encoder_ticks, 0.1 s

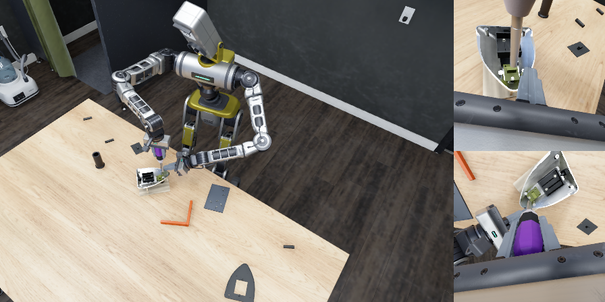R joints 98 19 -98 82 99 -86 52, 486 -57 984, -1 1 -100, 17 -98 -1, 32. L joints 54 32 -84 93 90 -22 143, 457 -50 851, 23 -84 -49, -97 -26 -1, 0. Torso joints 422. Base. Camera 1345 524 2222, -62 -19 -76, -35 94 5
3162,2267,930,2981,3170,1072,2639,32,2659,2415,1097,3102,3077,1800,3676,0,422,0,0,2048

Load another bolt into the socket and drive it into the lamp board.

3163,2267,931,2980,3171,1071,2638,21,2686,2445,1094,3139,3058,1773,3669,2,422,0,0,2048
